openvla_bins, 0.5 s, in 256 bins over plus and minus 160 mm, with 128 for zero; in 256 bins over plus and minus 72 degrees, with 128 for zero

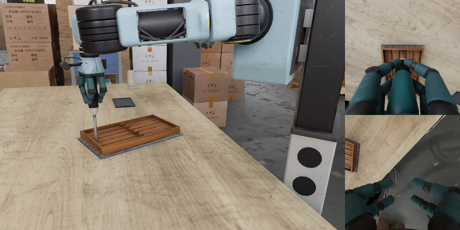R 142 -289 1269, -1 95 32, 50 -27 82, 30, tips 19 -23 109, 19 23 109, -19 23 109, -19 -23 109. L -251 -51 904, -2 95 32, -62 -26 74, 4, tips 19 10 130, 19 -10 131, -19 -8 130, -19 8 130. Base. Camera 411, 2 -95 -32

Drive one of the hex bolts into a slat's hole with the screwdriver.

128 128 128 128 128 128 69 128 128 128 128 128 128 128 128 128 128 128 128 128 129 128 128 128 128 0 128 128 128 128 128 128 128 128 128 128 128 128 128 128 128
